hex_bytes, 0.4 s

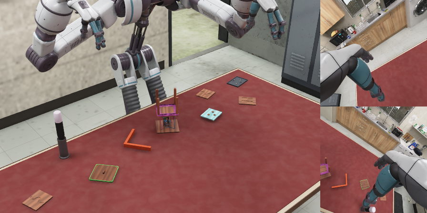R -293 645 1632, 0 100 0, 63 0 -77, 119, tips 21 -13 152, 30 130 154, 6 130 155. L 401 614 1617, 0 100 0, -63 0 78, 119, tips 21 14 152, 30 -130 154, 6 -130 154. Base. Camera 1180, -1 51 86, 100 2 0

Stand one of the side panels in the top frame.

8017F98028037F68010008008008008008008008008008008007FA7FA7FC80980000080080080080080080080080080077A5D5800
